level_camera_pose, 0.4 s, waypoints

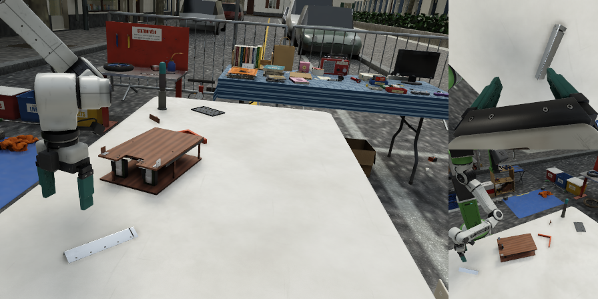R -308 401 698, 0 100 0, 92 0 -39, 94. Base. Camera 1266, 2 36 93, 100 -7 0
R423600425500600500592500461094 B500500500

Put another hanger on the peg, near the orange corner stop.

R410604405501600500593500463094
